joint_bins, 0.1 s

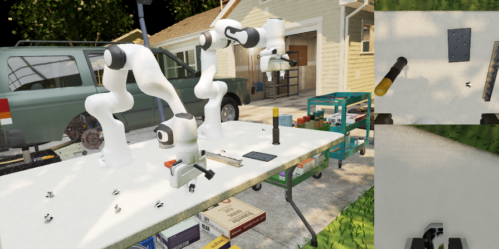R joints 3 35 2 120 -3 24 -10, 628 -311 20, 0 0 -100, 29 -96 0, 21. L joints 4 -1 3 110 0 71 7, 610 294 398, 0 0 -100, 0 -100 0, 80. Camera 1389 -882 447, -78 60 -19, 62 78 -8

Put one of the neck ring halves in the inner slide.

128 128 128 128 128 128 128 52 128 128 128 128 128 128 128 255
